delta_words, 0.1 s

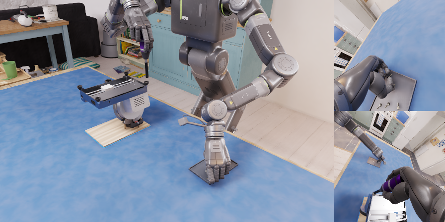R -81 278 983, 4 100 1, 42 -1 -91, 28, tips 17 27 124, 24 70 125, 7 70 125, -10 43 56, -22 42 51. L 140 622 659, 1 100 -4, 0 4 100, 3, tips 17 -34 106, 18 -60 107, 6 -43 75, -10 -40 66, -21 -39 59. Base. Camera 621, 0 49 87, 100 0 0

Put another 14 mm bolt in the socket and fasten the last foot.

R up 1 near 1 close 15t503532487i497484495m499484495r500500500l500500500 L right 1 down 3 tipaway 0 open 1t501501500i500499501m500500500r500500501l500500500 B500500500
